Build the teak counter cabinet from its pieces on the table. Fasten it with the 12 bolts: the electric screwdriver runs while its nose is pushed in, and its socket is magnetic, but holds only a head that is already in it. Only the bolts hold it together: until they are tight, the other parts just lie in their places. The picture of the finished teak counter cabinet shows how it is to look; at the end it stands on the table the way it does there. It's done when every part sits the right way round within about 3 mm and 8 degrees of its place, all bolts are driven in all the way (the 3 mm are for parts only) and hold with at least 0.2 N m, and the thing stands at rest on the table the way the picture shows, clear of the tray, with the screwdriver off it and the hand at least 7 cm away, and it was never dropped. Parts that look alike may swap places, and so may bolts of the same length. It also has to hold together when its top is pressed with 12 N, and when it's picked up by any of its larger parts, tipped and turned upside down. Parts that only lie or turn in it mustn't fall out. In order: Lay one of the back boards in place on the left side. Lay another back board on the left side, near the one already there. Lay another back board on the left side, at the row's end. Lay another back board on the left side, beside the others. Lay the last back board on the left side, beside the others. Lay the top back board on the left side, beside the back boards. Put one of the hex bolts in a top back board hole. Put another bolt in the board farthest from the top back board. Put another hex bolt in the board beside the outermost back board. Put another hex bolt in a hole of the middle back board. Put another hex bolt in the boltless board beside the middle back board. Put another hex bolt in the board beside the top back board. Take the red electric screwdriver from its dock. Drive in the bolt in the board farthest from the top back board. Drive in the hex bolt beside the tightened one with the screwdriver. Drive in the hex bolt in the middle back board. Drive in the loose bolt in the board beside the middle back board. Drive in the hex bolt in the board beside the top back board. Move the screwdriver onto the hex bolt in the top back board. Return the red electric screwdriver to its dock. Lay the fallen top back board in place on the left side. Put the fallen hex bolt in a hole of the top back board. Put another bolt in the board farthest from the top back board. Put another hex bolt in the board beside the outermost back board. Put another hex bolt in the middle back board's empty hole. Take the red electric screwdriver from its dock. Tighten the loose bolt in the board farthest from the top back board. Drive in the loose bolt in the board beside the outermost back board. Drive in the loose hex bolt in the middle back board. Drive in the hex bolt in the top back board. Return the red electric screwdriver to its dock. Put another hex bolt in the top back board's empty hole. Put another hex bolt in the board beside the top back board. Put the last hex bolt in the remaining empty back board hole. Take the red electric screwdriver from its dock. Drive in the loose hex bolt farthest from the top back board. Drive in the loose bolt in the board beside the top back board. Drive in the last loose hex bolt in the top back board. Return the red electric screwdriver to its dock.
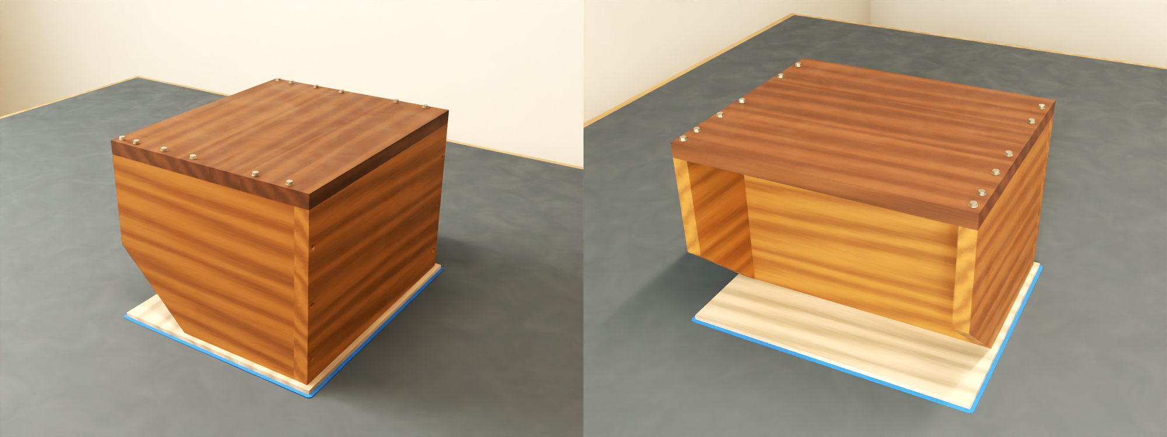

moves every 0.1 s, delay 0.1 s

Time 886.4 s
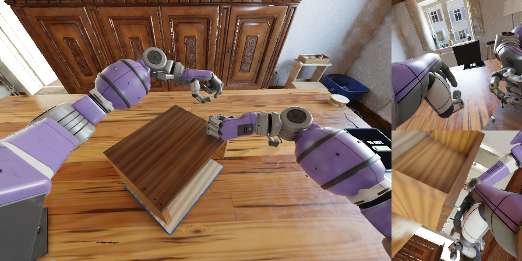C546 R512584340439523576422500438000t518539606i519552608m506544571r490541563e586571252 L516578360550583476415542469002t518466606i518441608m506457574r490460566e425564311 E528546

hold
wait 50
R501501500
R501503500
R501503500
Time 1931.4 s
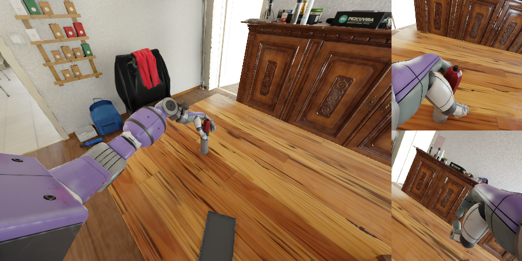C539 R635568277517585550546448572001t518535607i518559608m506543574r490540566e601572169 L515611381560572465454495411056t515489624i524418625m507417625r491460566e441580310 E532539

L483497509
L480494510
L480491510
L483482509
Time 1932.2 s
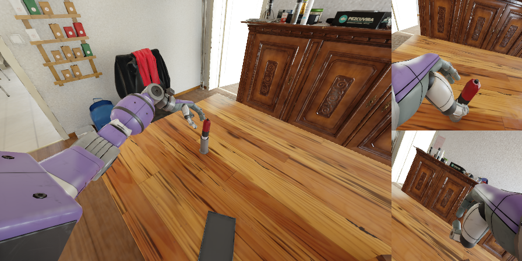C539 R635568277517585550546448572001t518535607i518559608m506543574r490540566e601572169 L503598387560572465454495411056t515489624i524418625m507417625r490460566e437573314 E532539

L495464503
L497472502
L498481502
L499491501
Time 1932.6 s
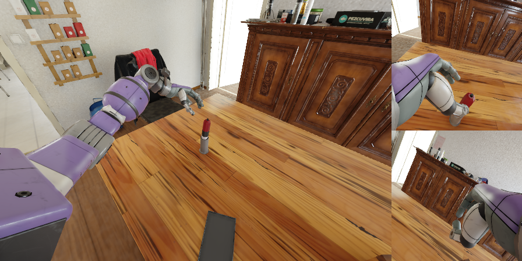C539 R635568277517585550546448572001t518535607i518559608m506543574r490540566e601572169 L501583388560572465454495411056t515489624i524418625m507417625r490460566e434566317 E532539

hold
L500500500
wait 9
E495500
E478499
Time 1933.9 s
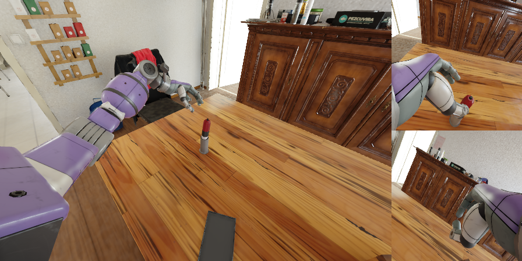C539 R635568277517585550546448572001t518535607i518559608m506543574r490540566e601572169 L500581389560572465454495411056t515489624i524418625m507417625r490460566e435565317 E532539

E451499
E420500
E391500
E367500
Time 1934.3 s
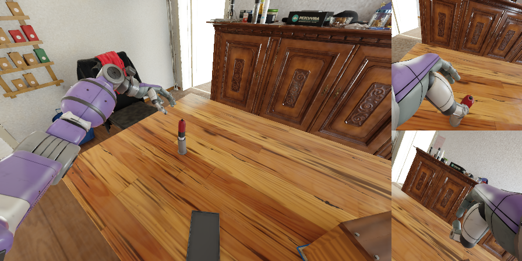C539 R620568306505585553528448581001t518535607i518559608m506543574r490540566e612572193 L464581384566572479476495403056t515489624i524418625m507417625r490460566e416565300 E519539

E349500
E340500
E339500
E346500
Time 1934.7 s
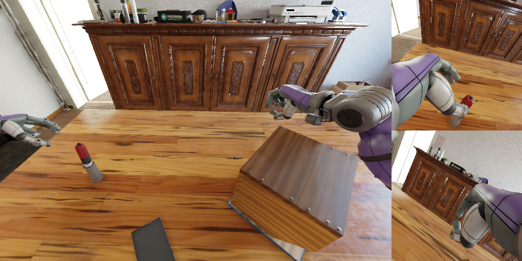C539 R549568362472585545474448581001t518535607i518559608m506543574r490540566e610572267 L376581330565572524539495408056t515489624i524418625m507417625r490460566e390565234 E482539

E363500
E386499
E415499
E448500
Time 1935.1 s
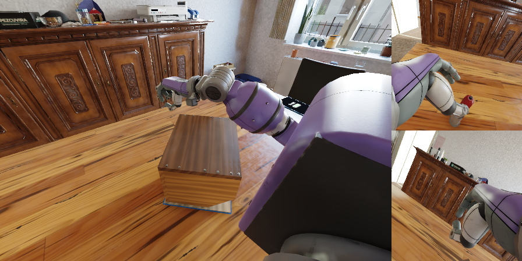C539 R466568366452585522433448553001t518535607i518559608m506543574r490540566e570572321 L340581244541572556584495445056t515489624i524418625m507417625r490460566e405565171 E448539

hold
hold
hold
hold
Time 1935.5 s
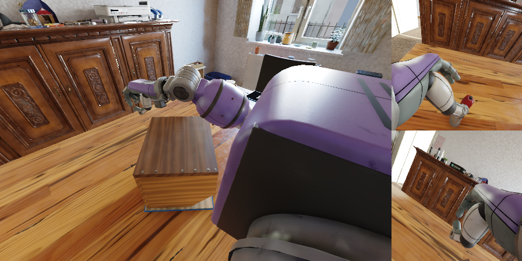C539 R448568361449585515427448544001t518535607i518559608m506543574r490540566e557572329 L340581223534572561590495457056t515489624i524418625m507417625r490460566e413565159 E441539

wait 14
L502499499500501502500
L504497498499502506500
L506494495498504510500
L508490493497505514500
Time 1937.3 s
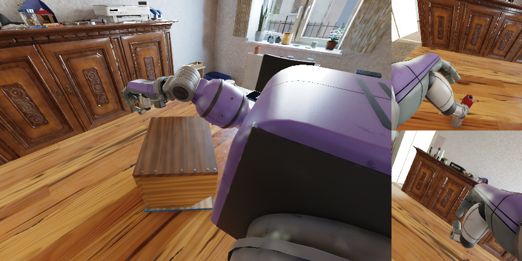C539 R448568361449585515427448544001t518535607i518559608m506543574r490540566e557572329 L341580222530575559589500455056t515489624i524418625m507417625r490460566e414566158 E441539

L512489491496506518500
L515488490496506521500
L516487489496504521500
L518487489496501521500
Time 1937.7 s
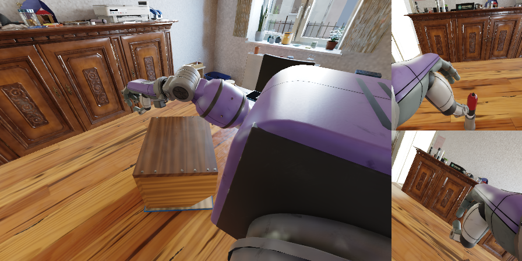C539 R448568361449585515427448544001t518535607i518559608m506543574r490540566e557572329 L345575218512584552582521447056t515489624i524418625m507417625r490460566e419567148 E441539

L520488489495498521500
L521489489495495521500
L521489490496492519500
L519491493496490515500
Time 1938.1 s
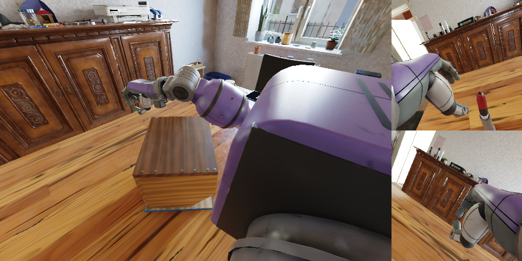C539 R448568361449585515427448544001t518535607i518559608m506543574r490540566e557572329 L353570212481587545575543449056t515489624i524418625m507417625r490460566e430566133 E441539

L515495495496491511500
L510497496497493507500
L506498497499495504500
L502499499500498501500
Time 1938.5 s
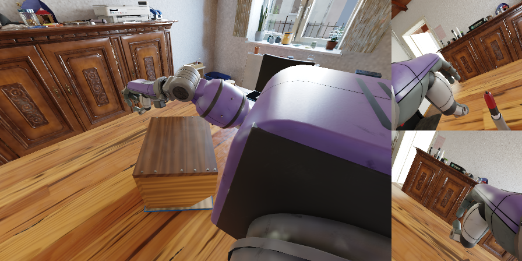C539 R448568361449585515427448544001t518535607i518559608m506543574r490540566e557572329 L358568210462585538573552456056t515489624i524418625m507417625r490460566e438568127 E441539

L500501500
hold
hold
hold
